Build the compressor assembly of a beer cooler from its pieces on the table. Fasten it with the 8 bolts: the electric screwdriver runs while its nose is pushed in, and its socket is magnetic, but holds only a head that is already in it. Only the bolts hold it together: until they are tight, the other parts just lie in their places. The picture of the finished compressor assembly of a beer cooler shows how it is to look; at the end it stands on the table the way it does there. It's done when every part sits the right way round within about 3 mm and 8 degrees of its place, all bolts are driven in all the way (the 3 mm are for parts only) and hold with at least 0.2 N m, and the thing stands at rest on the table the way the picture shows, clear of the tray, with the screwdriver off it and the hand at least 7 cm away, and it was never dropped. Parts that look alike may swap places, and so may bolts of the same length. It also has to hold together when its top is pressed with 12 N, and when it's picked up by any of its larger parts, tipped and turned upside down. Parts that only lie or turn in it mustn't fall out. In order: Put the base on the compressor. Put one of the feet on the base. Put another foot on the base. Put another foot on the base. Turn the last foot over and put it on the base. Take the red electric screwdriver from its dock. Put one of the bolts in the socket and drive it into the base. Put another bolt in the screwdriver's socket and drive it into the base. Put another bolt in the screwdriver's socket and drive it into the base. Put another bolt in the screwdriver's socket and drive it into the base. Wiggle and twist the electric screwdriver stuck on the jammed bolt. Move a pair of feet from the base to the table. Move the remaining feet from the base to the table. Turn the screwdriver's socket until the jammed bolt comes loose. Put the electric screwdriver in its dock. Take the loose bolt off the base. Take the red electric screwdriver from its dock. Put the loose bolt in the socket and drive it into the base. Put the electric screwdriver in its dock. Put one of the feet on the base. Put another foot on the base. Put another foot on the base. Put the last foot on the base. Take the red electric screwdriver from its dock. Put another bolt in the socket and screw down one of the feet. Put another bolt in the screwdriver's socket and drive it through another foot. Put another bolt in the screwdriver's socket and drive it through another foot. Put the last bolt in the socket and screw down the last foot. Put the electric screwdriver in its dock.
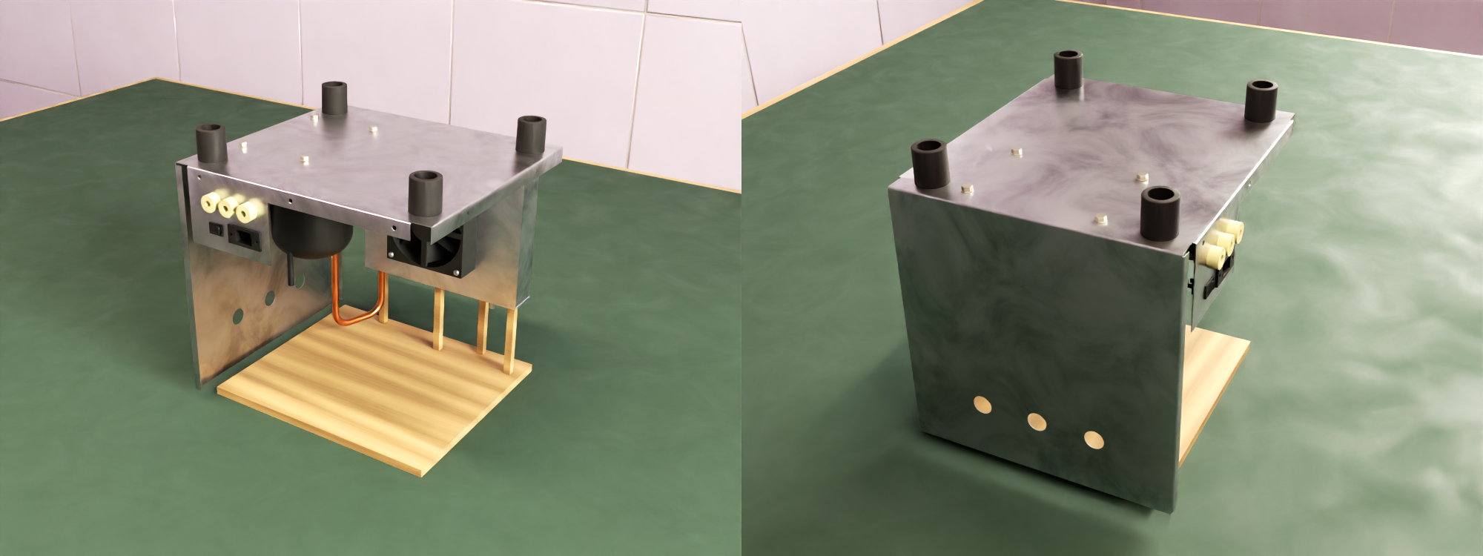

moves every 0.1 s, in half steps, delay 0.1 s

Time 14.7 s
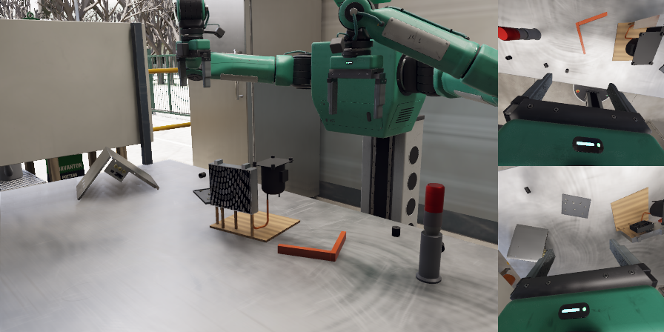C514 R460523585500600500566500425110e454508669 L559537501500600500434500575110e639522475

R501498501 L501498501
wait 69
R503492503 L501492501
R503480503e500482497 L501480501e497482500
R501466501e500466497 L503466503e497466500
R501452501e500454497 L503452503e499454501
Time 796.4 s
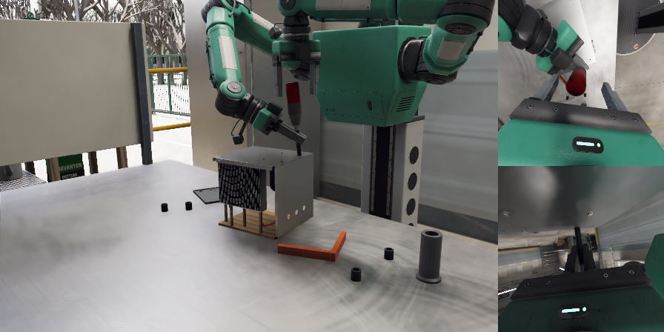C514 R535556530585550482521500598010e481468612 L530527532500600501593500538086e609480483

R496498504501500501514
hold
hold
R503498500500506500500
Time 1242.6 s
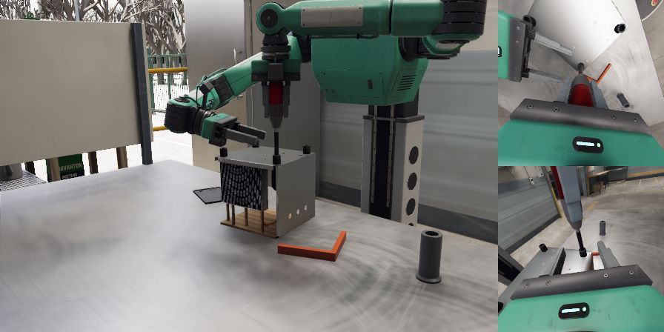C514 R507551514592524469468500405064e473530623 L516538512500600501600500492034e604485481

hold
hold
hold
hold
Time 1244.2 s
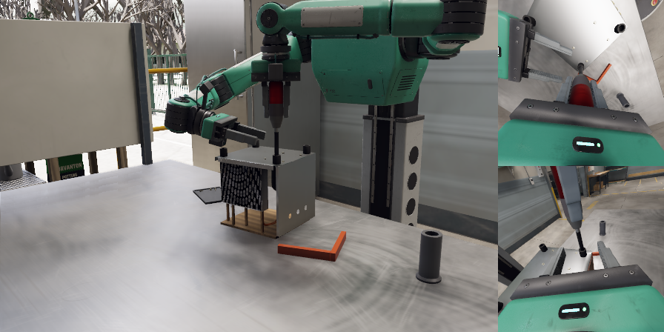C514 R507551514592524469468500405064e473530623 L516538512500600501600500492034e604485481

hold
hold
hold
hold
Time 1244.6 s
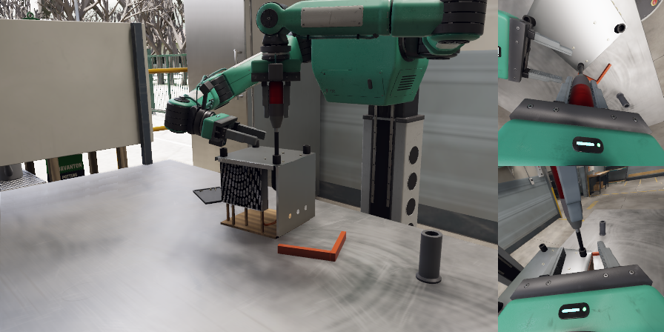C514 R507551514592524469468500405064e473530623 L516538512500600501600500492034e604485481

hold
hold
hold
hold
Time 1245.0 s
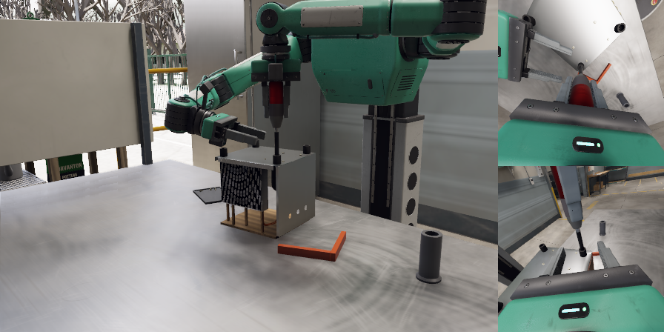C514 R507551514592524469468500405064e473530623 L516538512500600500600500492034e604485481

hold
hold
hold
hold
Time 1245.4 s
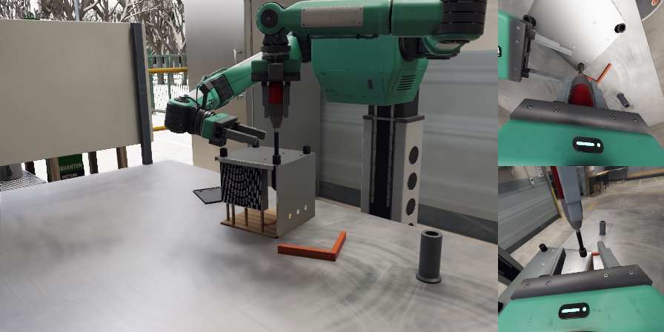C514 R507551514592524469468500405064e473530623 L516538512500600501600500492034e604485481

hold
hold
hold
hold
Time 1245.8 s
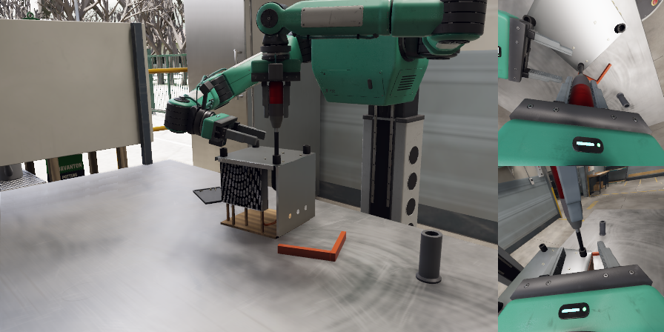C514 R507551514592524469468500405064e473530623 L516538512500600501600500492034e604485481

hold
hold
hold
hold
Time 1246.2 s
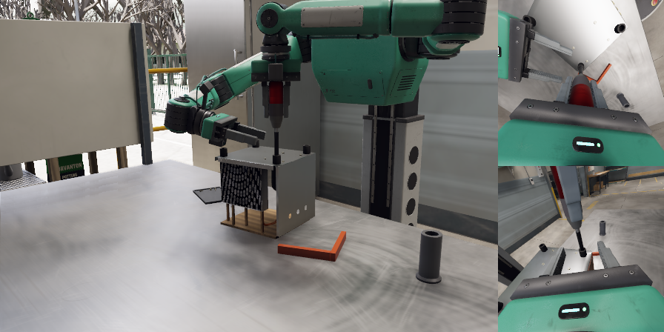C514 R507551514592524469468500405064e473530623 L516538512500600501600500492034e604485481

hold
hold
hold
hold
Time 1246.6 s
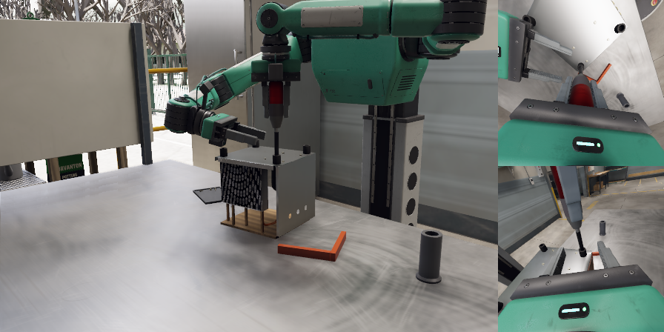C514 R507551514592524469468500405064e473530623 L516538512500600501600500492034e604485481

hold
hold
hold
hold
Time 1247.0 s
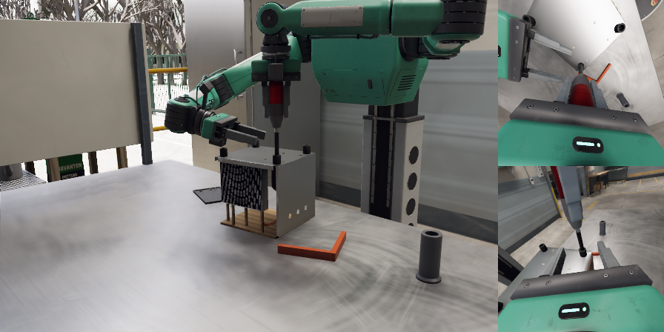C514 R507551514592524469468500405064e473530623 L516538512500600501600500492034e604485481

hold
hold
hold
hold
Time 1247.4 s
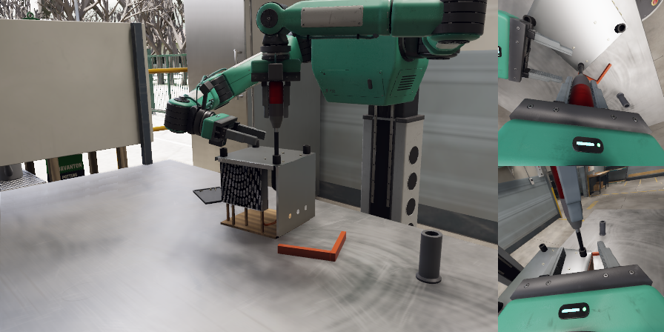C514 R507551514592524469468500405064e473530623 L516538512500600501600500492034e604485481

hold
hold
hold
hold
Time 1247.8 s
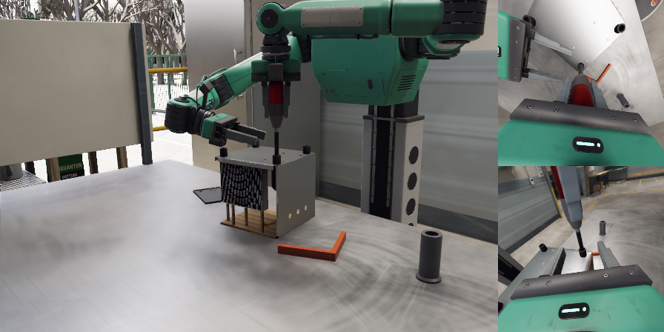C514 R507551514592524469468500405064e473530623 L516538512500600501600500492034e604485481

hold
hold
hold
hold
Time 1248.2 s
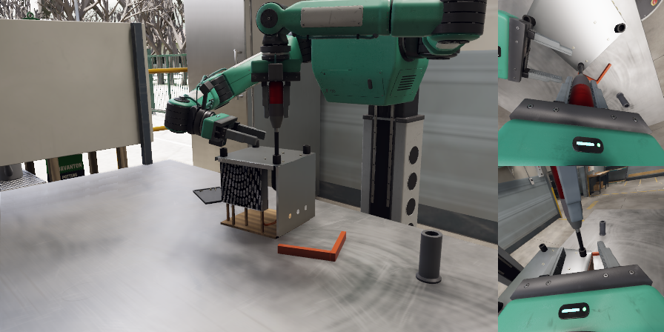C514 R507551514592524469468500405064e473530623 L516538512500600501600500492034e604485481

hold
hold
hold
hold
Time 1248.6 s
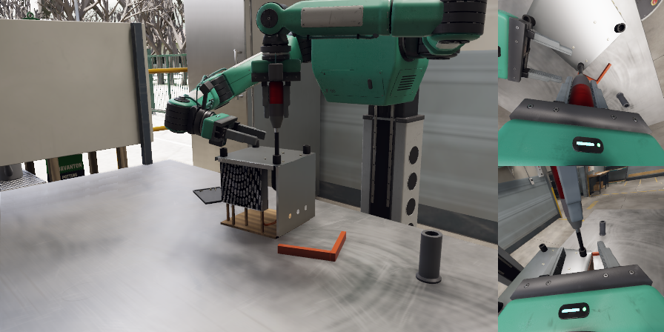C514 R507551514592524469468500405064e473530623 L516538512500600500600500492034e604485481

hold
hold
hold
hold
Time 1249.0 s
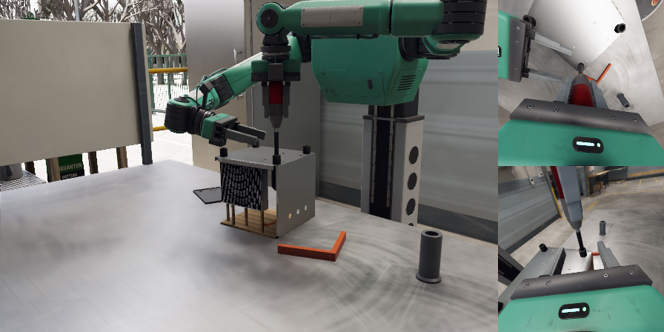C514 R507551514592524469468500405064e473530623 L516538512500600501600501492034e604485481

hold
hold
hold
hold
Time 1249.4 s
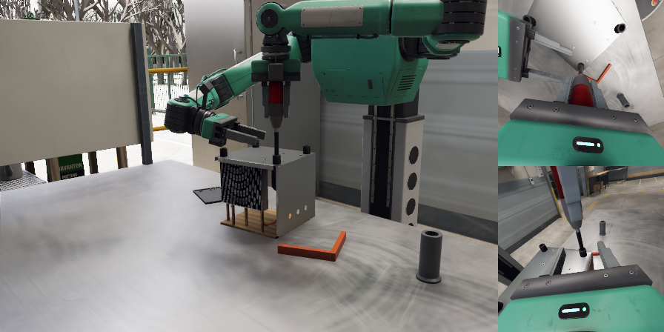C514 R507551514592524469468500405064e473530623 L516538512500600501600500492034e604485481

hold
hold
hold
hold
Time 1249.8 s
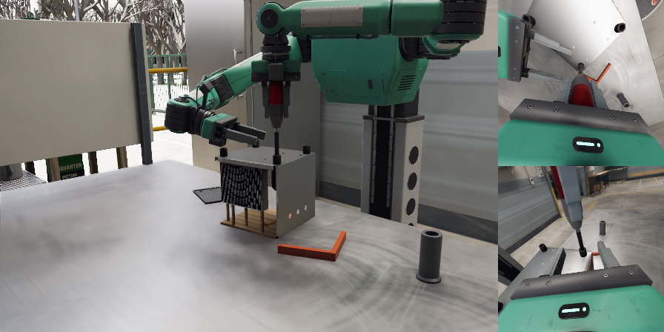C514 R507551514592524469468500405064e473530623 L516538512500600500600500492034e604485481

hold
hold
hold
hold
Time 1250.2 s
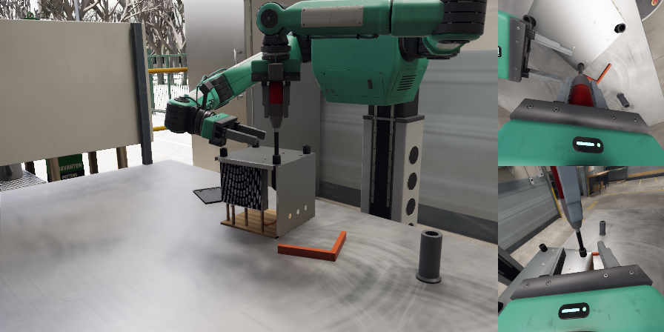C514 R507551514592524469468500405064e473530623 L516538512500600501600500492034e604485481

hold
hold
hold
hold
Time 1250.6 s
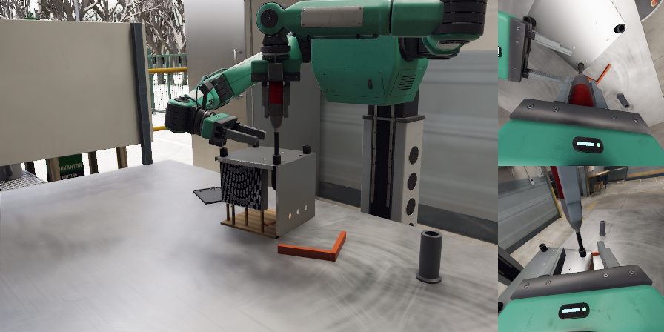C514 R507551514592524469468500405064e473530623 L516538512500600501600500492034e604485481

hold
R500498503
hold
hold
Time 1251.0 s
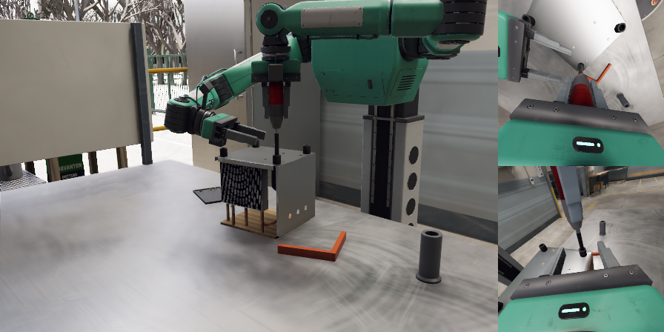C514 R506551514592524469468500405064e473530623 L516538512500600500600500492034e604485481

hold
hold
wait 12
R501494501 L501498501
R501488501 L501494501
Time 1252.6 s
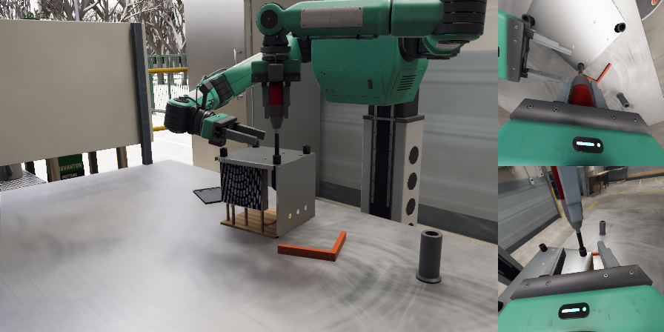C514 R506550514592524469468500405064e473530623 L516538512500600500600500492034e604485481

R501488501 L501494501
L501494501
hold
hold
hold
